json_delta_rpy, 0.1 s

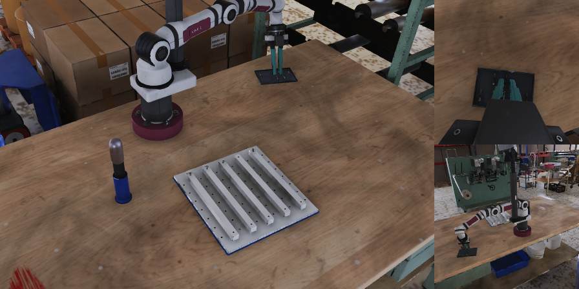R -8 529 34, 38 -16 -91, -37 -93 0, 12. Camera 1101 -553 968, -61 45 -65, 57 82 3

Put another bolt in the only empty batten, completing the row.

{"arm": {"position": {"x": -0.1, "y": -0.3, "z": -1.0}}}
